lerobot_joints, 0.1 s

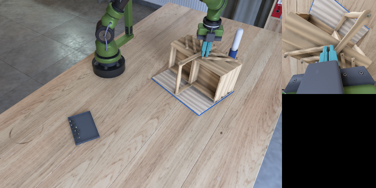R joints -39 28 -31 83 -11 87 45, 441 134 956, 0 -1 -100, -90 -44 0, 6. Camera 708 -728 1533, -41 59 -69, 82 57 1
{"j1.pos": -38.7, "j2.pos": 28.1, "j3.pos": -30.7, "j4.pos": 82.8, "j5.pos": -11.3, "j6.pos": 86.9, "j7.pos": 45.1, "grip.pos": 7}

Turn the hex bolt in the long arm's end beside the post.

{"j1.pos": -39.3, "j2.pos": 28.3, "j3.pos": -31.7, "j4.pos": 82.7, "j5.pos": -10.8, "j6.pos": 87.0, "j7.pos": 49.7, "grip.pos": 0}
